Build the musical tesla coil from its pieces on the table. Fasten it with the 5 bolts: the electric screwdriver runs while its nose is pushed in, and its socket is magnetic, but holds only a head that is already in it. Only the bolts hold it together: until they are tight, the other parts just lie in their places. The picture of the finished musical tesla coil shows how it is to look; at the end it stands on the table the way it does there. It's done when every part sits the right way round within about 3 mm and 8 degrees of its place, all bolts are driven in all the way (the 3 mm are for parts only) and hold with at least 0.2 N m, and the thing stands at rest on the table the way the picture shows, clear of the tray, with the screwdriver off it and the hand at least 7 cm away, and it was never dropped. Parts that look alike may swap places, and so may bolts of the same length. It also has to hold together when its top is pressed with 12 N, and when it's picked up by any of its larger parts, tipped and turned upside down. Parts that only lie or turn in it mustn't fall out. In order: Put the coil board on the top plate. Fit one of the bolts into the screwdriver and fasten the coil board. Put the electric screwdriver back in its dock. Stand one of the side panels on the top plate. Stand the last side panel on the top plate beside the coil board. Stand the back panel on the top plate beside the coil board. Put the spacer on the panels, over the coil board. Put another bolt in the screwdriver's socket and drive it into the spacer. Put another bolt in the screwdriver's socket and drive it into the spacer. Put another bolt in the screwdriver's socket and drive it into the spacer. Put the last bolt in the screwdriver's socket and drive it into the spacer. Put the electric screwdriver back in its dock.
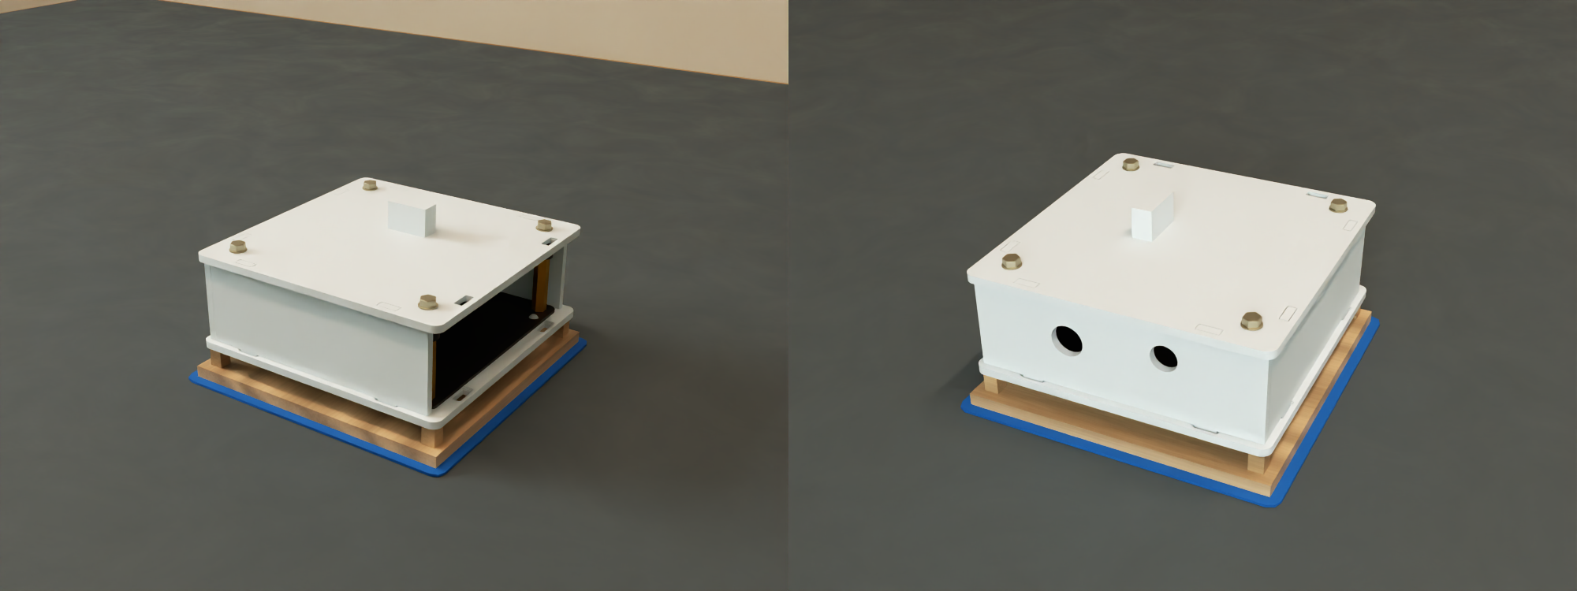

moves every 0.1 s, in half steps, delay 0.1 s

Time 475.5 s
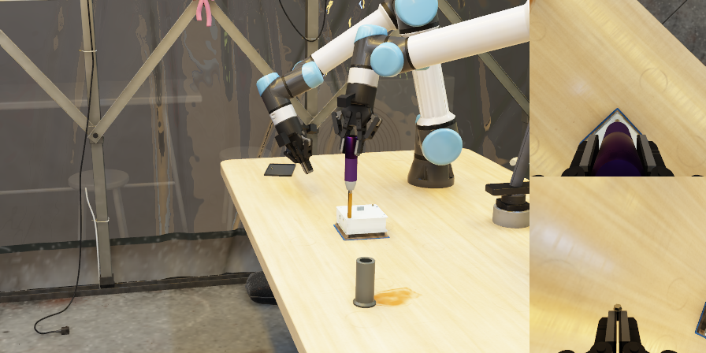C516 R530640771542586471549452427002 L550604684482595476418499557032

R512490400512546468500
R512490400514544467500
R512490400513542466500 L500512500
R512488400515542466500
R514490399517542464500 L502510499
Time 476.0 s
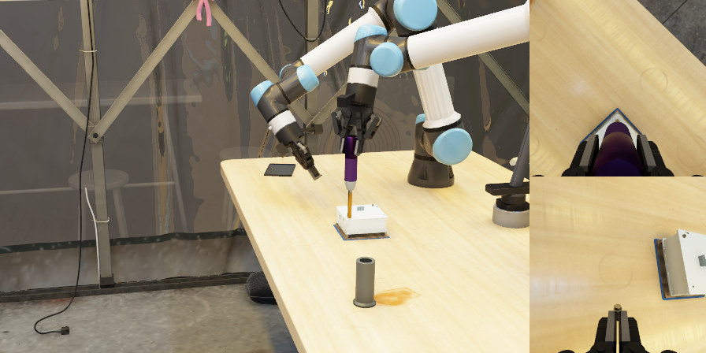C516 R533637744553576463501456410002 L550604685482595476418499557032

R514490399519540463500 L502510499
R514490399520538462500
R514490399520538462500
R516494402520536465500
R519500405520532465500
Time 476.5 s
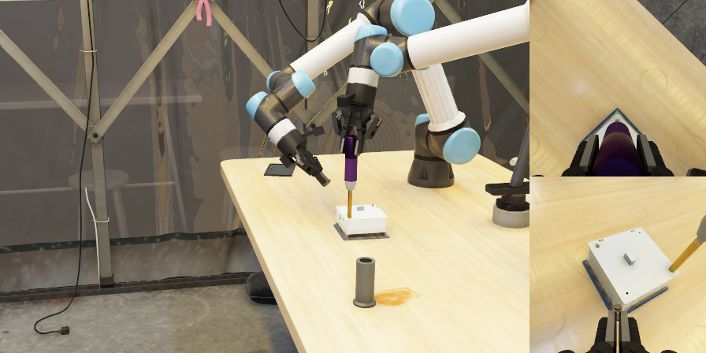C516 R537634717563565456457482412002 L550604685482595476418499557032

R525512418515524471500
R535530436507514484500
R539540456502508493500
R533542471
R523538483
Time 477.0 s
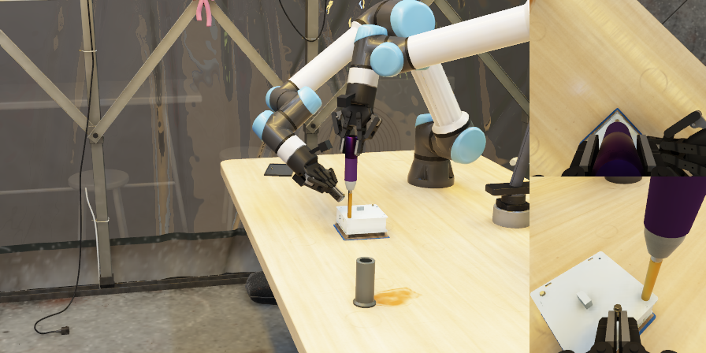C516 R546640699567558453443500418001 L550604684482595476418499557032

R512530492
R503522497
R500512500
R500508500
hold
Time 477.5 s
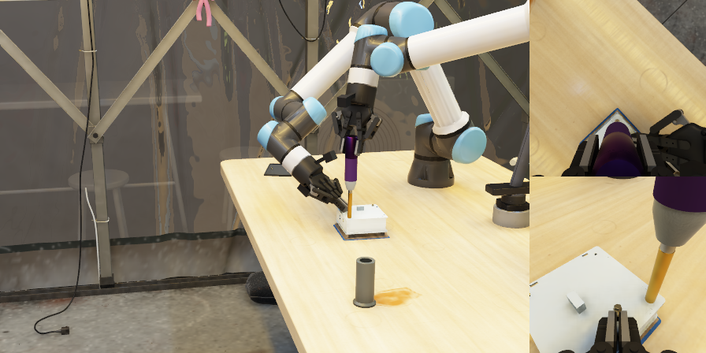C516 R548646697567557452442499419001 L550604684482595476418499557032

hold
hold
hold
hold
hold
hold
hold
R500508500
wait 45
L500502500
L500496500
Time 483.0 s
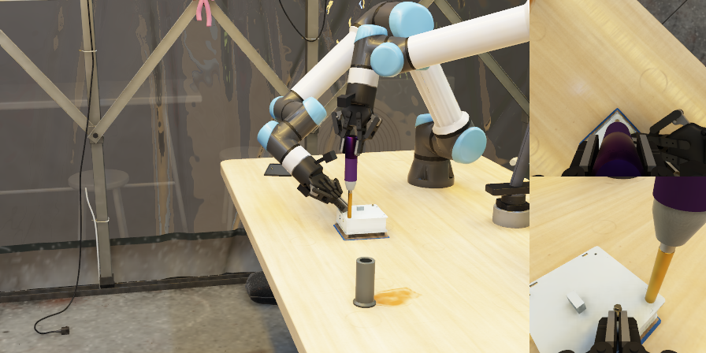C516 R548646697567557452442499419001 L550604684482595476418499557031

L502490499
L502486499
L500472500
R498506501 L498462504
R495494504500500500500 L492456515
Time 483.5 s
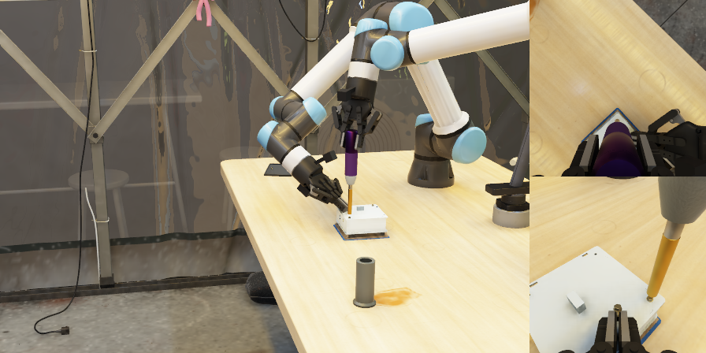C516 R548646697567557452442499419001 L550600684482595476418499557031

R489486512497500497500 L481458530
R470488533491500487500 L468474549
R453500553485498476500 L457492563
R442508568480498470500 L453502569
R436510573478500468500 L455502570
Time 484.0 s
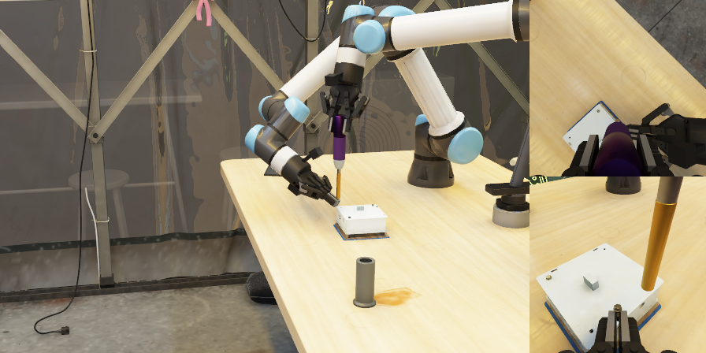C516 R541645706573545448442499418001 L542593696482595476418499557031

R438508569480500470500 L455500567
R447510561482498473500 L455502567
R466514540487498482500 L460502563
R481516524492498488500 L463504555
R494510508 L476510536
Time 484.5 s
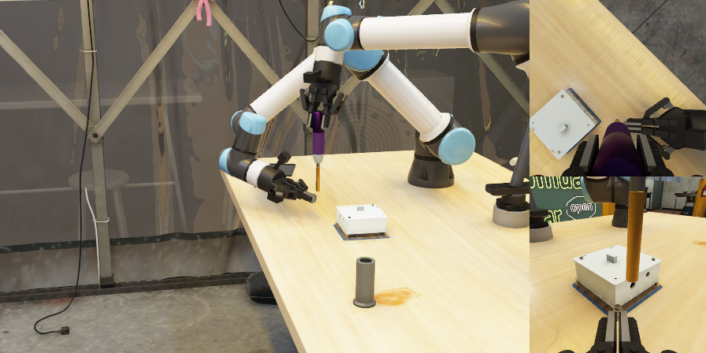C516 R528648721579521443442499419001 L531594715482595476418499557031

L489516518
L497510505
hold
L500496500
R500500500
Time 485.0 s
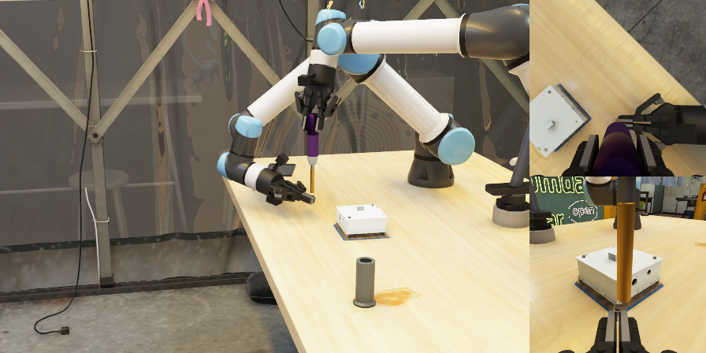C516 R527648722580520444442500418002 L528596718482595476418499557031

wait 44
L501500502
L505506503
L508508506
L505504503
hold
hold
